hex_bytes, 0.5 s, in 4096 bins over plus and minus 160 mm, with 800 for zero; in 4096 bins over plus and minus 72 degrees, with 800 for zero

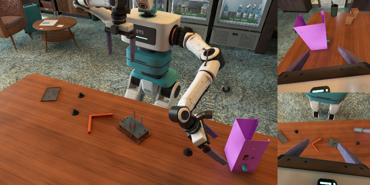R -87 472 969, 0 100 1, 83 0 -55, 128. L 337 706 584, 72 70 -2, -3 0 -100, 128. Base. Camera 837, 0 59 81, 100 0 0

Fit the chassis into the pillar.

80080080080080080000091E6229277D380081E000800800800
